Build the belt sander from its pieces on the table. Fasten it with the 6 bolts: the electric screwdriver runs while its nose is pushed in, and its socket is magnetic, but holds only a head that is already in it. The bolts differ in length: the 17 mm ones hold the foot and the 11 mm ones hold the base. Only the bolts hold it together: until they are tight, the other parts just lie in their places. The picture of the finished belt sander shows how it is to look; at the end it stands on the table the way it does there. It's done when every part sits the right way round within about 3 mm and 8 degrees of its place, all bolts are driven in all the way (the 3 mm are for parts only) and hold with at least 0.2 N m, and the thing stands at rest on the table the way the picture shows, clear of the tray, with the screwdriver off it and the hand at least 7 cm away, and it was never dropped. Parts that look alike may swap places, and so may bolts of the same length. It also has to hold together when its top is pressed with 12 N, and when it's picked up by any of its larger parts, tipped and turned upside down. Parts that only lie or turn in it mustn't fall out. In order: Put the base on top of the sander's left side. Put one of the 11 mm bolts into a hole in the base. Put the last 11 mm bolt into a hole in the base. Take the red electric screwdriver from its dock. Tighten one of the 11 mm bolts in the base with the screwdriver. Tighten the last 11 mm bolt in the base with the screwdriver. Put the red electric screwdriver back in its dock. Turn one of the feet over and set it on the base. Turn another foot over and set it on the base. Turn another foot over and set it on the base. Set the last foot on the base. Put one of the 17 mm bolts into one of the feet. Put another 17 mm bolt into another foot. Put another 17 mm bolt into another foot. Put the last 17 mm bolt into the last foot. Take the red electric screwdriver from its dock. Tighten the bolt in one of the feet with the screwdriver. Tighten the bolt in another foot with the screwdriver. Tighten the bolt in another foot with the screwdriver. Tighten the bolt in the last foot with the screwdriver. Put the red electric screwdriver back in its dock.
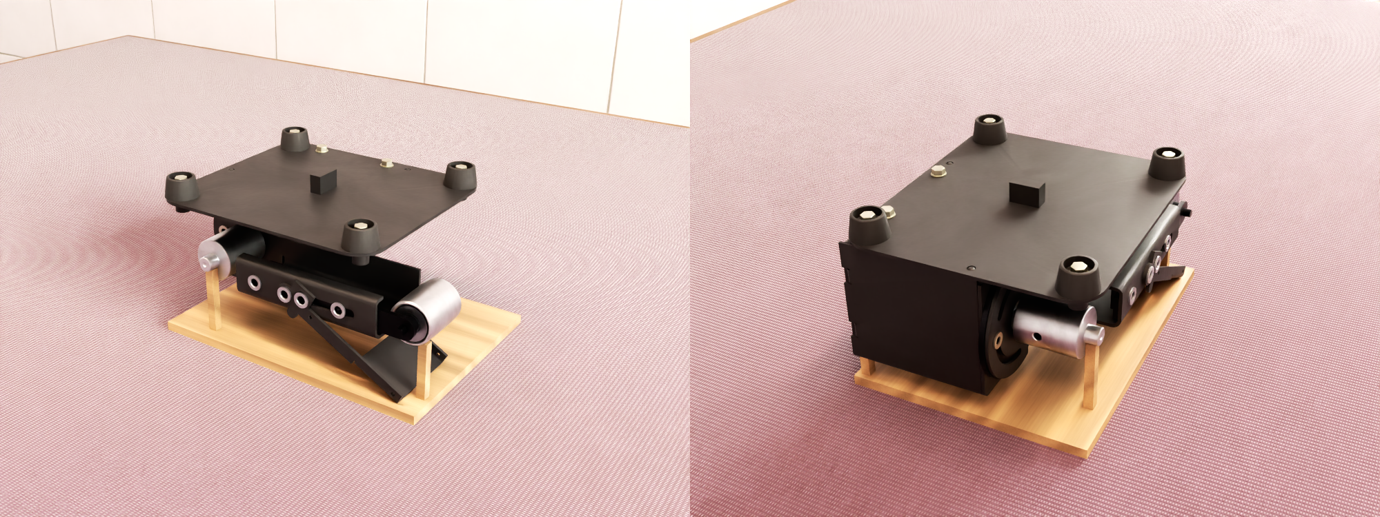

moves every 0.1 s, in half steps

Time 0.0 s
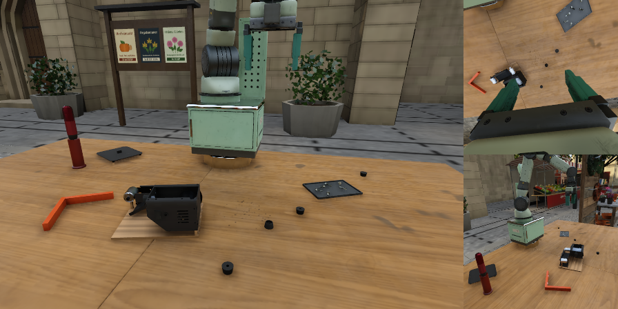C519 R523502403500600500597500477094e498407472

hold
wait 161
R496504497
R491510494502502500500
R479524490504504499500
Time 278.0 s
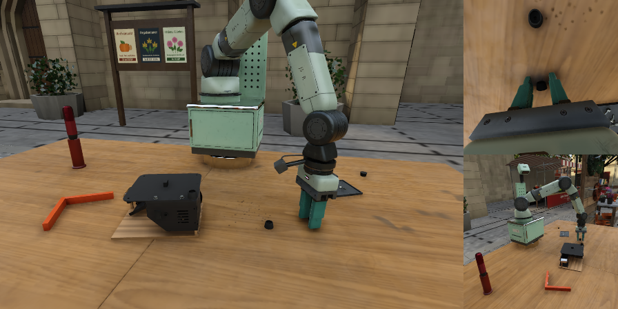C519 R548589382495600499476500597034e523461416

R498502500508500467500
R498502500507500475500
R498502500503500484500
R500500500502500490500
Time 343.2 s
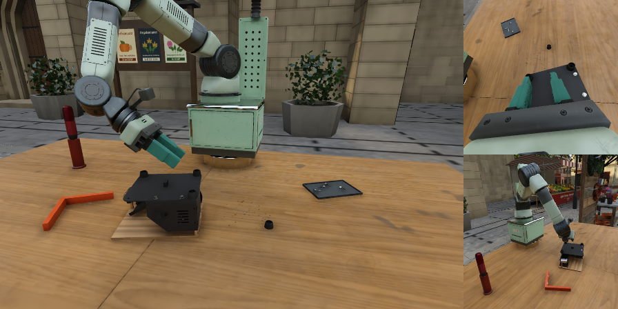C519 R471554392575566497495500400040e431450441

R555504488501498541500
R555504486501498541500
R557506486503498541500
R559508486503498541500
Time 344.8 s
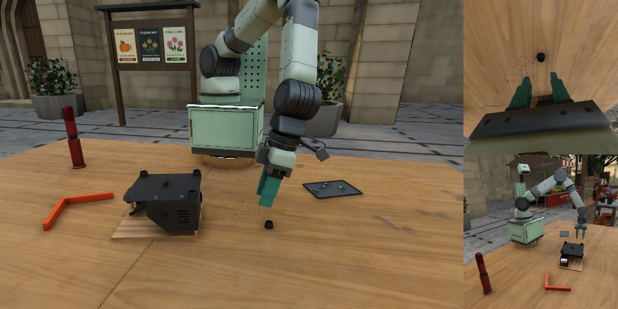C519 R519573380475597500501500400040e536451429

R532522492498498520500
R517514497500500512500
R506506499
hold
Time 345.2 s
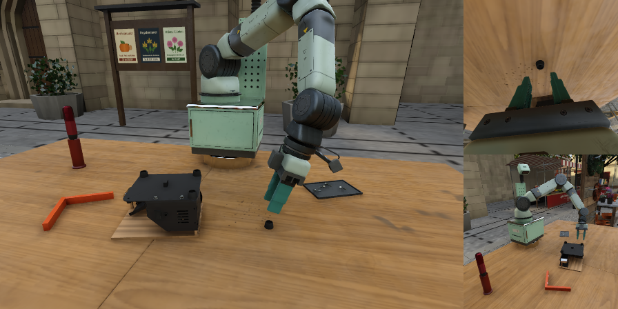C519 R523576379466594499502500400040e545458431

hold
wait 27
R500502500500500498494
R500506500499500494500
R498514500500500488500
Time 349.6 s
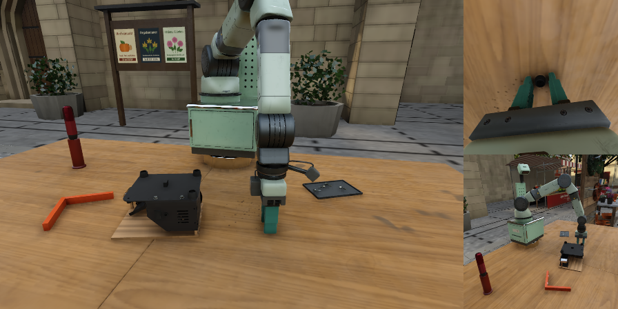C519 R523590379500600500501500400027e519459416

hold
hold
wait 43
R500496500
R498486500
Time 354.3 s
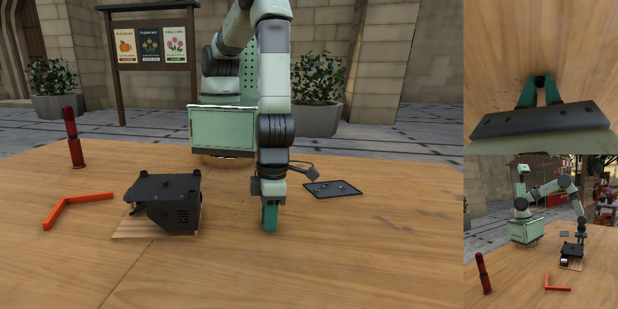C519 R523590379500600500501500400020e519459416

R490470498
R480454498e477462512
R464436497
R450424497
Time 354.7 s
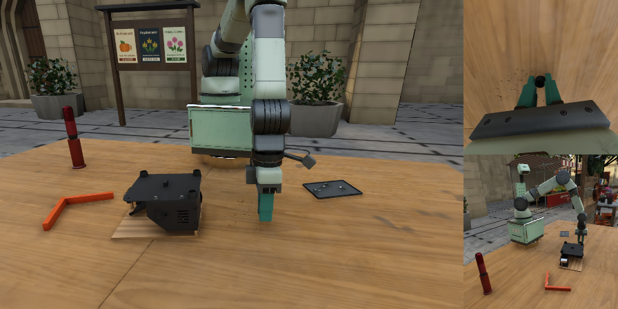C519 R519581378500600499501499400020e515451418

R440418493
R432418494
R428428495
R424434494
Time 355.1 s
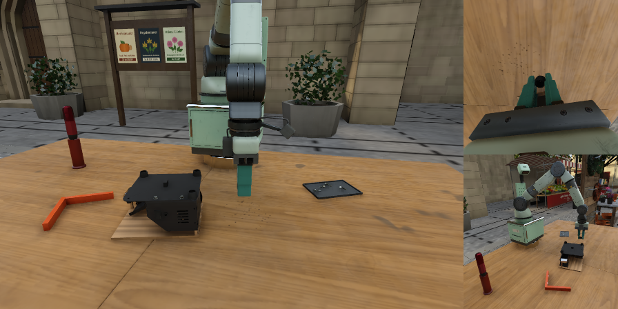C519 R506565377500600499501499400020e505439424

R416444491
R412456490
R404470489
R401484488500498500500
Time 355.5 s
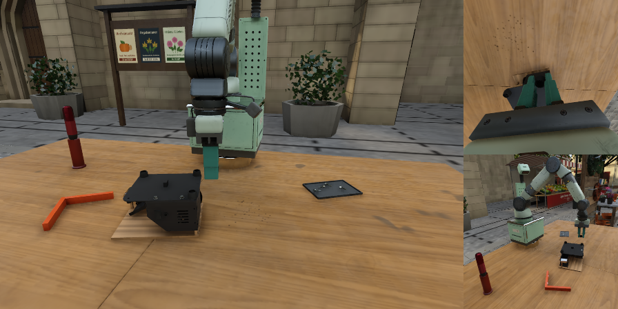C519 R488555375500600500501500400020e494434427

R399496488
R394504489
R394512491
R398518491
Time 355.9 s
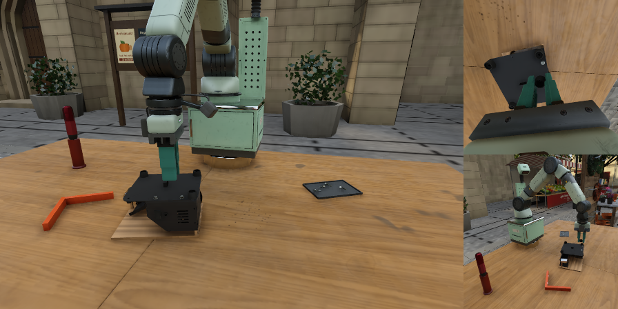C519 R466556373500600500502500400020e482436425

R402522490
R406526489
R426530491
R454530494
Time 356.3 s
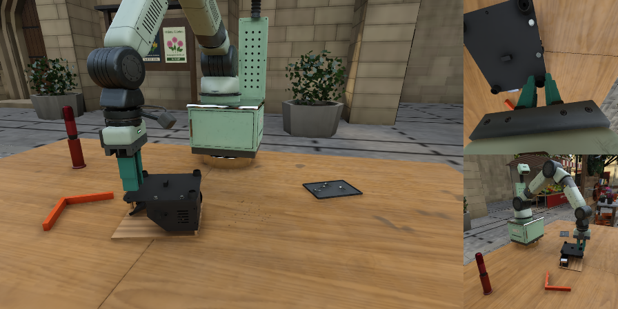C519 R448561371500600500502500400020e471443422

R480522496
R494512499
hold
R502502500
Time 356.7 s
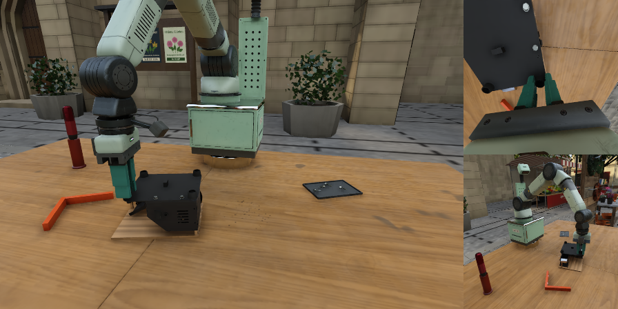C519 R445564370500600500502500400020e469445420

hold
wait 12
R500502500
R500504500
R500506500
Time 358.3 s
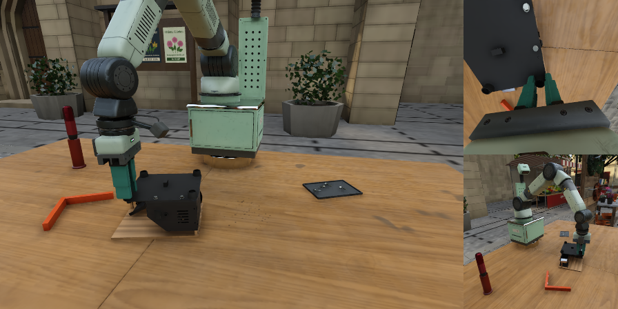C519 R445565370500600500502500400020e469446420

R502508500
R502506500
R502506500
R500504500
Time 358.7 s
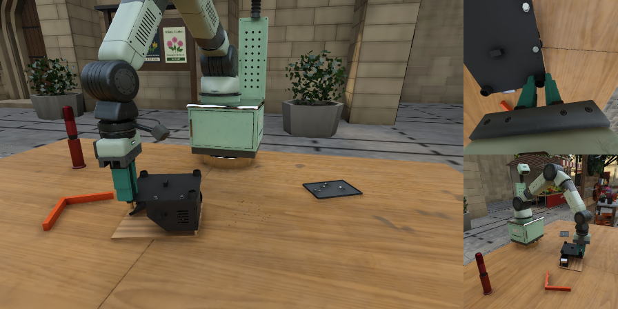C519 R446566370500600500502500400020e469447420

R500504500
R500504500
R500506500
hold
R500500500
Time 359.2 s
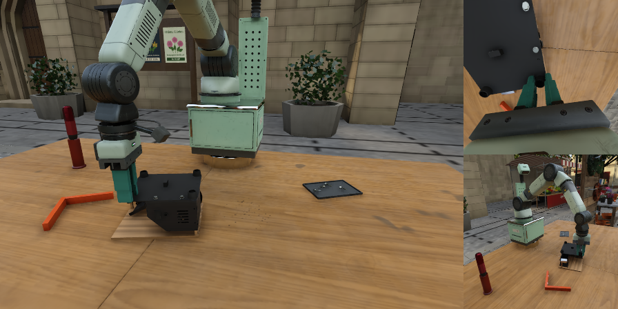C519 R446567370500600500502500400020e469447420

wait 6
R500500500500500500515
R500500500500500500510
hold
hold
hold
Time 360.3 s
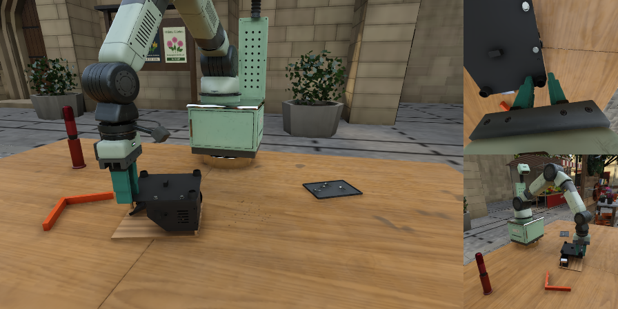C519 R446567370500600500502500400030e469447420

hold
R498494500500500500506
R498480500
R494468499
R490464500
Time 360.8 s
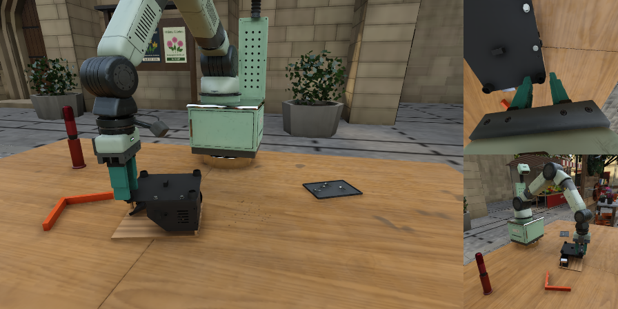C519 R445563370500600500502500400036e469445421

R486470501
hold
hold
hold
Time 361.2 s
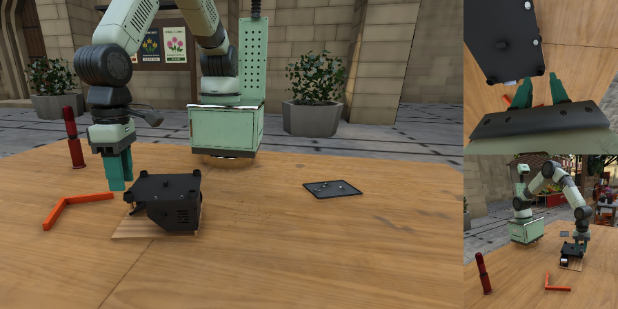C519 R443559370500600500502500400036e469443422

R500500500
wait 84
R504500501500498500490
R513500506500494500500
R528500513500488498500
R547500523500480498500
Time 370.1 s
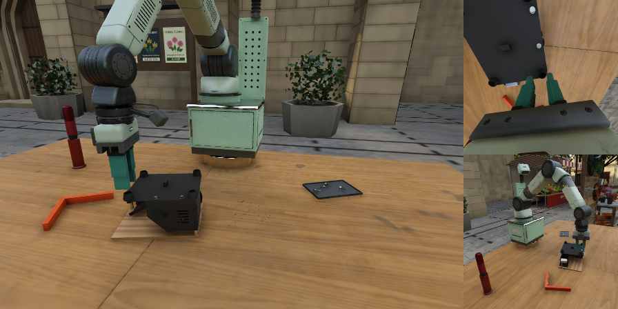C519 R446559372501600500506500400026e469442423

R565502532500472498500
R582504541500466498500
R589504545498462498500
R593504546499460496500
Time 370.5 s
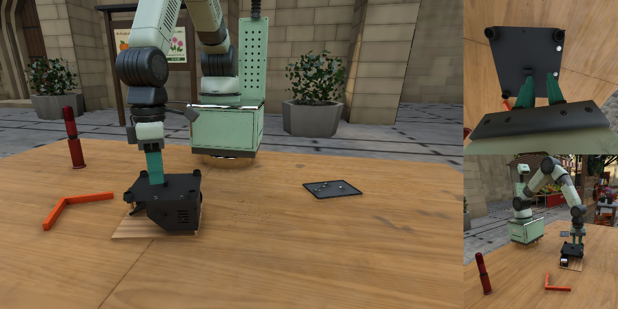C519 R459560378502600500526499403026e475436426

R591504545501460496500
R596504544501460496500
R596504544501460496500
R590504543503462496500
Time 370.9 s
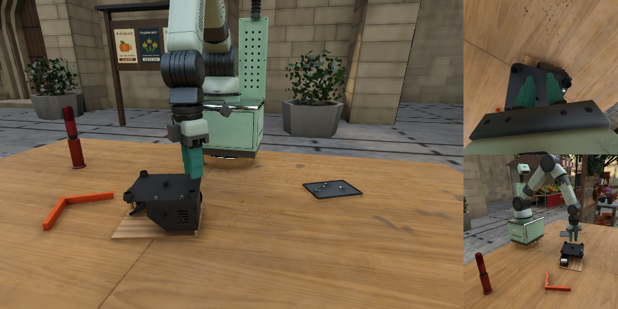C519 R481561389504600500555498416026e481431429

R588506543503460496500
R582506539500460498500
R578506539500460498500
R575508536503460496500
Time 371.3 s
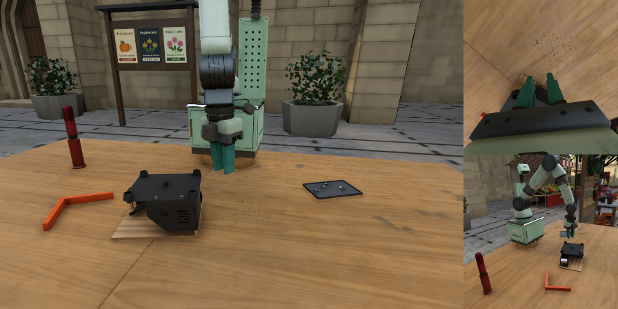C519 R498562397505600503576498435026e489430431

R572510531503460496500
R570512529503462496500
R572512531502460498500
R570512531502460498500
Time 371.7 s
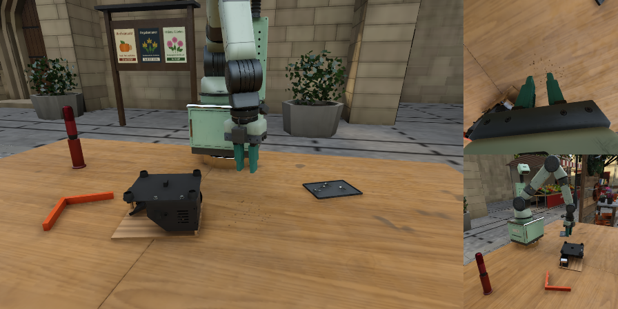C519 R513564404506600506591497459026e496431430

R570514529502460498500
R570516529503460496500
R566516530503462496500
R565518532502462498500
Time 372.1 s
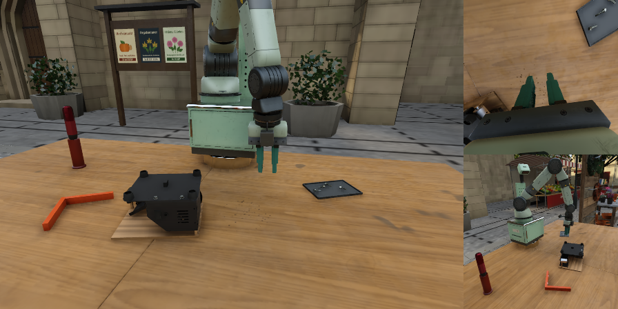C519 R527567410505599510599496486026e504433429

R566520530502460498500
R568520531504458499500
R566518528504460499500
R565520532502460498500
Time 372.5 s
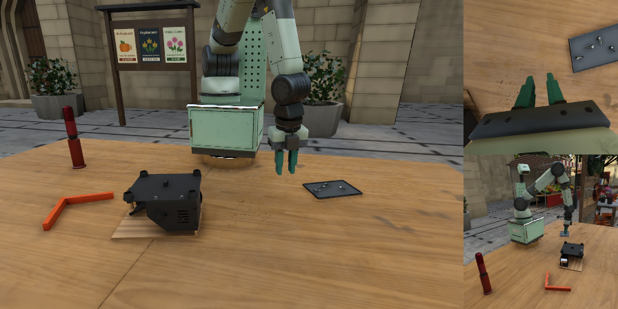C519 R540571416503599513599495515026e514438428

R565520532502462498500
R565520534502462500500
R565520536502460500500
R566522539504460501500e546530502
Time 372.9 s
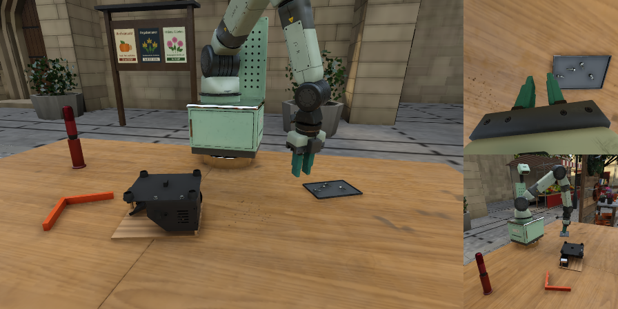C519 R553576424499599515591495542026e526442429

R568522537504460501500
R565522536504462501500
R563522536502462500500
R558522529502466500500
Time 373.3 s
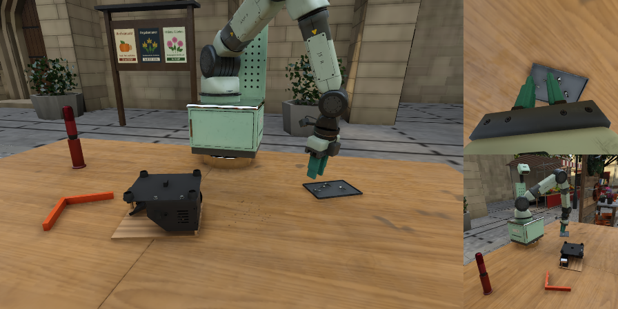C519 R567580431494598517576494565026e536449430

R549518523502472500500
R534514516502480498500
R519506510500488498500
R508502503500496500500
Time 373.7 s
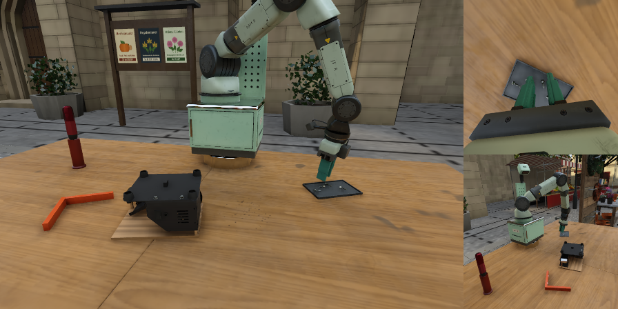C519 R574583435491598517565493575026e541453431

hold
R500500500
hold
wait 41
R500502500500500500486
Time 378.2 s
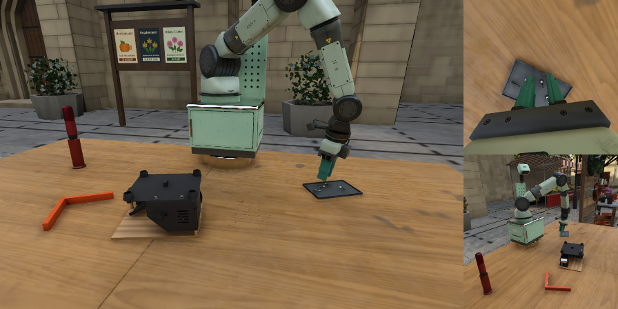C519 R575583435491598517565493576026e541453431

R500504500
R500510502
R500512502
R498512502500502500500
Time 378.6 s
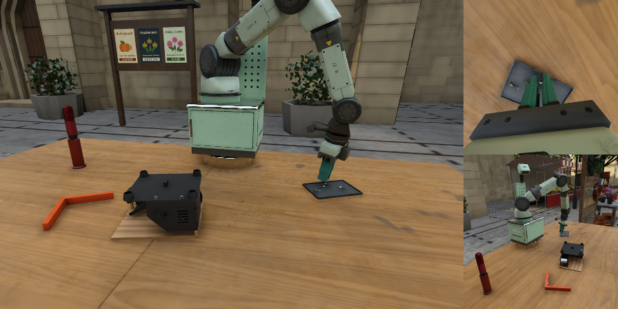C519 R574585436491598517565493576012e542455431

R498512502
R500512502
R502512500
R500512500
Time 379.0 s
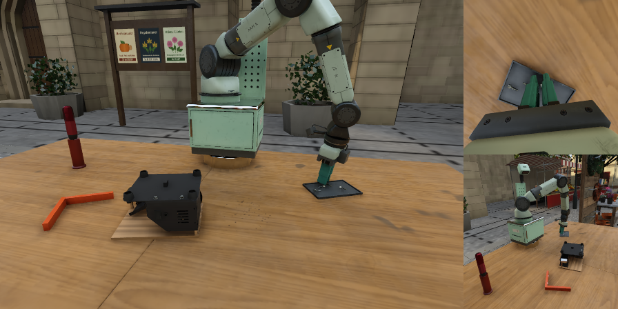C519 R574587436491598517565493575012e543457431

R500508500
R500504500
R500502500
R500504500
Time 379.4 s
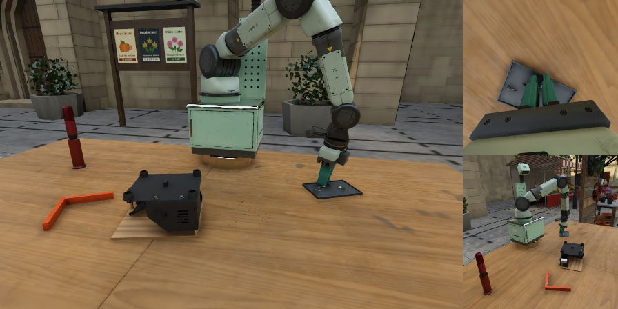C519 R574588436491598517565493575012e544457431

hold
R500502500
R500502500
R498504500
hold
R500500500
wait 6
R500500500500500500488
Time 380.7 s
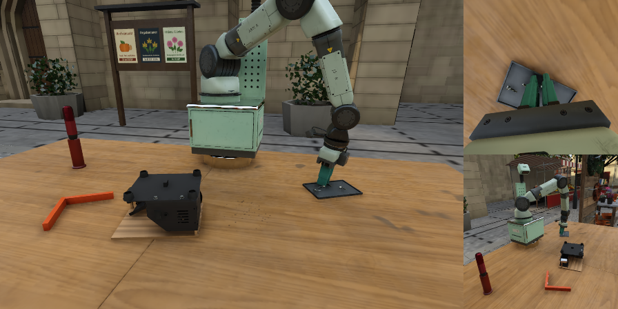C519 R574589436491598517565493575012e544458431

hold
hold
hold
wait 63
R500498502
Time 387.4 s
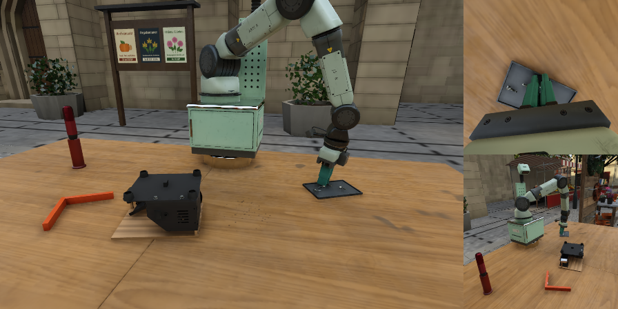C519 R574589436491598517565493575008e544458431

R500492502
R489482494504498503500
R474472485506494509500
R452468475511488516500
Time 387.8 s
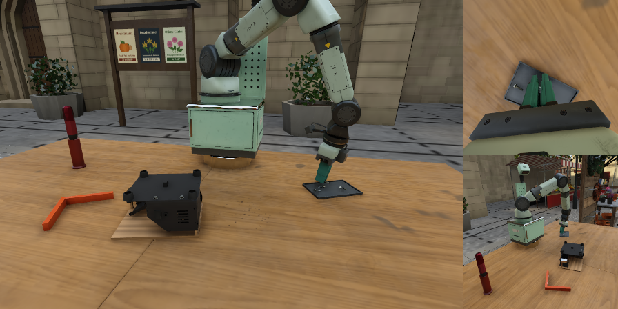C519 R571585434487597519563493577008e541456430

R433468465516482523500
R422470459519480528500
R420474459519480530500
R416474458517480532500
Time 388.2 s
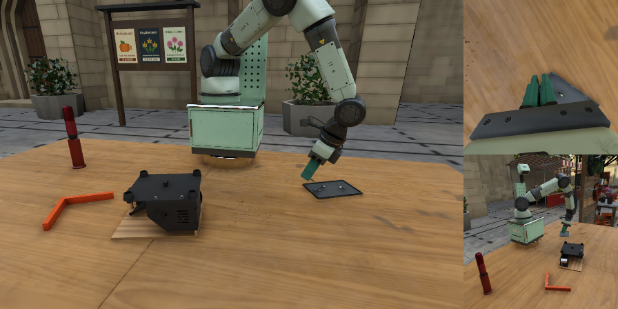C519 R555579426466590528553494584008e534457424

R418474459517480532500
R420474459517480532500
R422476457515480531500
R424476460512480533500
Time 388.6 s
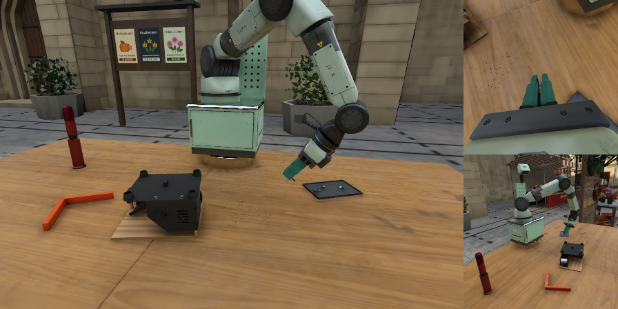C519 R541574418446578531544495590008e532460421

R426476462512480533500
R425476464510480534500
R425474464510480534500
R421474465510480534500
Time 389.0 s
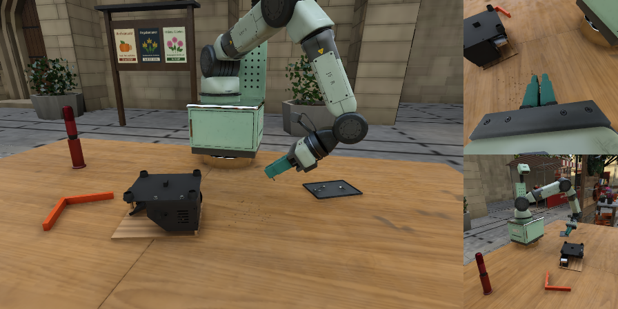C519 R525569410425561527532496595008e534464420

R417474466508480534500
R414474468506480534500
R414474468506480536500
R415474466504480535500
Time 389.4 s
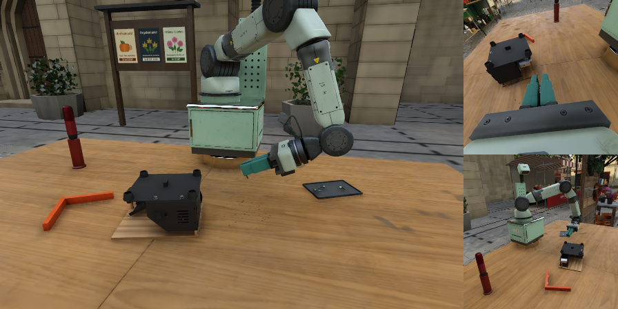C519 R506563403409537517517498598008e535468419

R415474464504480535500
R411474465502480535500
R414476468502482535500
R416476468500482533500e494528489
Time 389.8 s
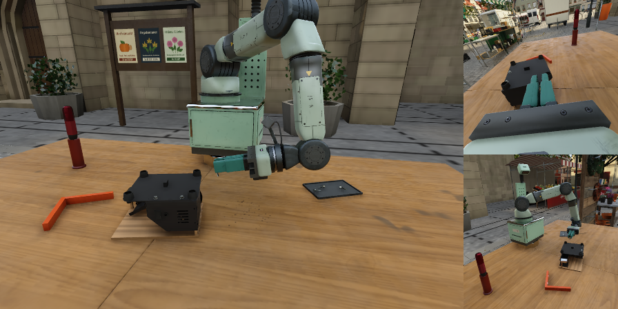C519 R490558396401516506506499600008e535473418

R426480472499484528500
R445484480498488520500
R464490487499492514500
R485494493499496508500
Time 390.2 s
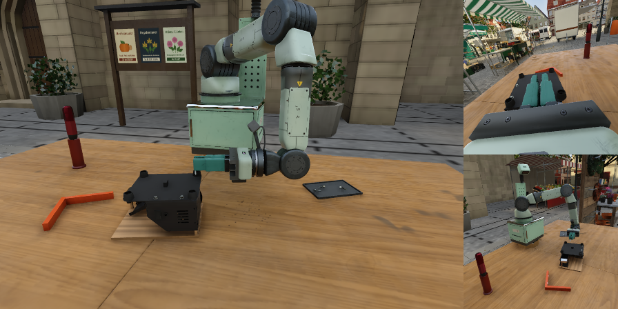C519 R478555392400500497497500600008e534477417

R494498497
hold
hold
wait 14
R501500506
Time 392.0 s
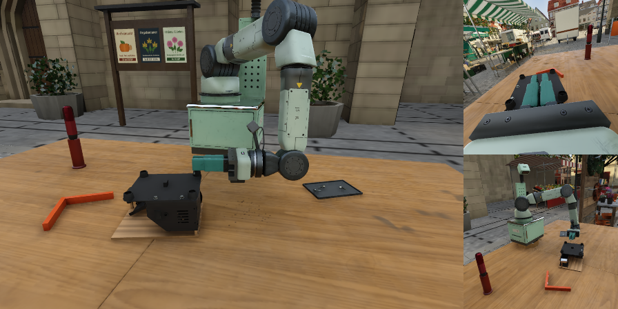C519 R477555391400499497497500600008e534477416

R499500514
R501502529
R500502547
R500504547
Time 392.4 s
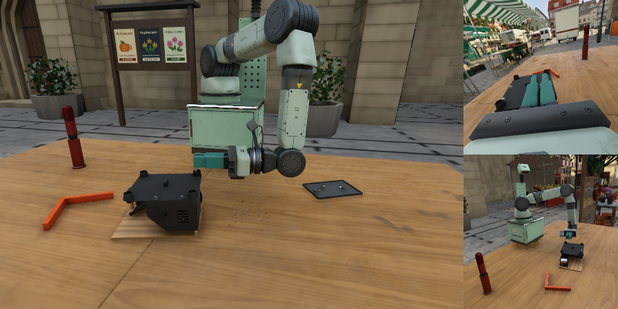C519 R477555399400499497497500600008e536476418

R499506528
R500508512
hold
hold
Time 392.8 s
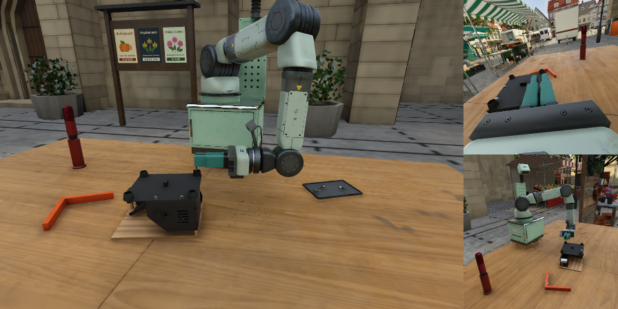C519 R477556401400499497497500600008e537477418

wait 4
R500504500
R500508502
R500510502
R502508500
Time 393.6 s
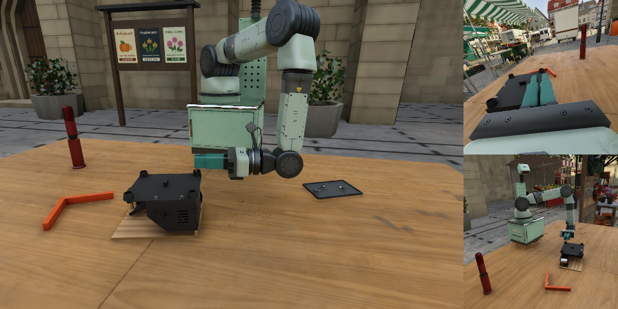C519 R477557401400498497497500600008e537478418

R502506500
R500500500
hold
hold
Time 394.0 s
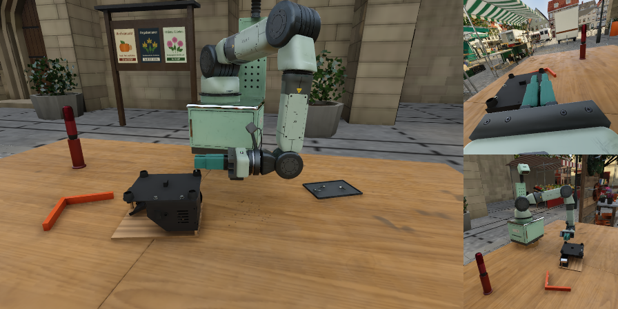C519 R477557401400498497497500600008e537478418

hold
hold
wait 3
R502500498
hold
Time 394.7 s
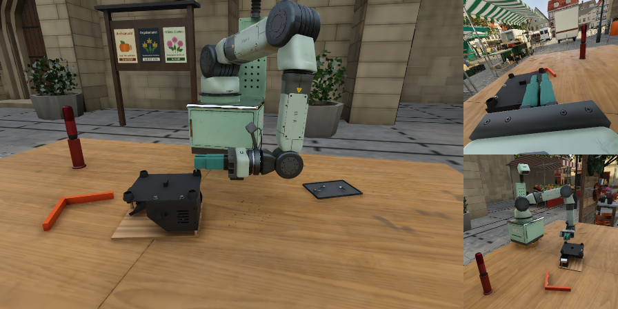C519 R477557401400499497497500600008e537478418

R502502500
R502502502
R502502502
R500502502
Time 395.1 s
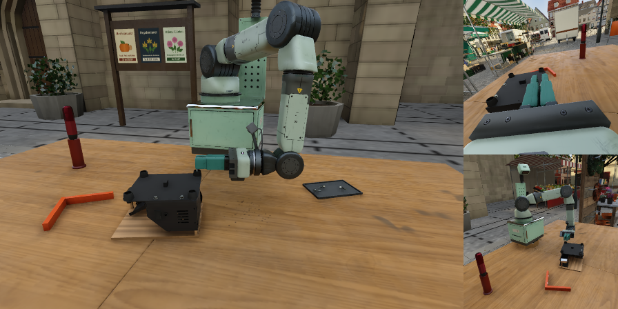C519 R478558401400499497497500600008e537478418

R498502502
R496502501
R496502499
R496502497
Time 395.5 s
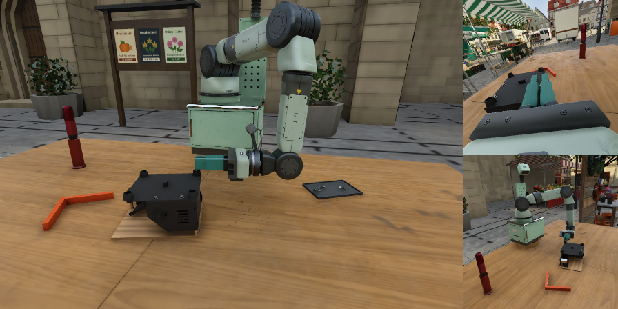C519 R477558402400499497497500600008e537479418

hold
R501502496
hold
R502502498
